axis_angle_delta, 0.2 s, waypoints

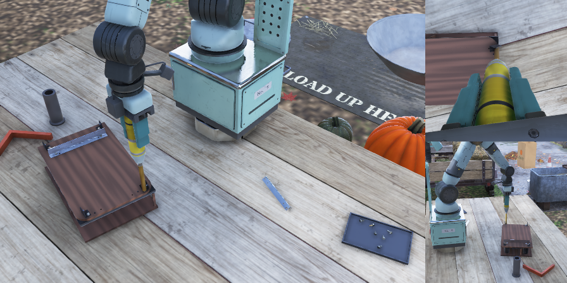R 398 86 244, 0 2 -100, 9 100 2, 35. Camera 835 708 871, -56 -51 -66, -67 75 -1

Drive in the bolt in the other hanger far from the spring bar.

position: -0.1 -0.2 -0.2; rotation: -0.77 -0.09 0.63 1.0; gripper: 0.0
